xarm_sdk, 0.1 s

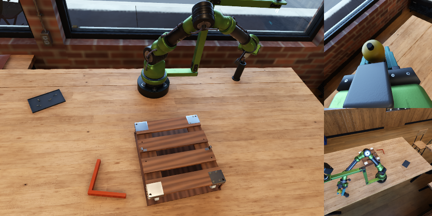R -75 508 188, -65 49 -58, 61 79 -1, 40. Camera 837 -120 778, -66 14 -74, 12 99 8
arm.set_servo_cartesian([-74.8, 508.2, 187.7, -178.8, -54.4, 141.4])
arm.set_gripper_position(363)

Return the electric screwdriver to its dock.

arm.set_servo_cartesian([-74.4, 508.3, 161.4, -178.9, -54.3, 141.4])
arm.set_gripper_position(214)
